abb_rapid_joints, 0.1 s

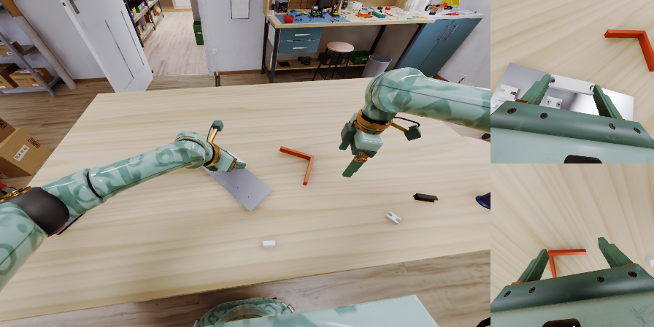R joints 102 66 -96 109 120 -102 5, 473 -340 131, 0 0 -100, -94 34 0, 95. L joints 71 25 -79 95 61 -60 -138, 577 -13 56, 45 -49 -74, -74 -67 0, 81. Torso joints 252. Base. Camera 179 -9 520, 62 -8 -78, -12 -99 0
T_ROB_R: MoveAbsJ [101.8,66.2,-95.9,109.5,120.0,-102.0,5.2], vmax, fine, tool0;
T_ROB_R: g_MoveTo 94.7;
T_ROB_L: MoveAbsJ [70.8,24.5,-78.7,94.9,61.0,-59.6,-138.0], vmax, fine, tool0;
T_ROB_L: g_MoveTo 80.5;
Set_torso [251.8];
Set_base [0.0,0.0,0.0];

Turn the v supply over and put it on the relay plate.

T_ROB_L: MoveAbsJ [70.4,26.2,-78.9,91.2,63.7,-50.8,-149.4], vmax, fine, tool0;
T_ROB_L: g_MoveTo 70.4;
Set_base [0.1,0.2,0.0];
